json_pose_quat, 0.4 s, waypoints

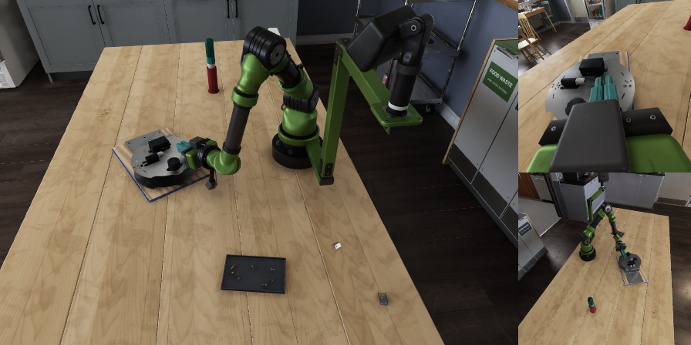R 367 36 89, 59 -76 -26, -79 -62 0, 6. Camera 250 957 765, -9 -75 -65, -99 13 0
{"arm": {"position": [0.367, 0.036, 0.089], "rotation": [0.266, 0.715, -0.348, 0.545], "gripper": 0.006}}

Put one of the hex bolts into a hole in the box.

{"arm": {"position": [0.369, 0.028, 0.096], "rotation": [0.283, 0.717, -0.412, 0.486], "gripper": 0.000}}
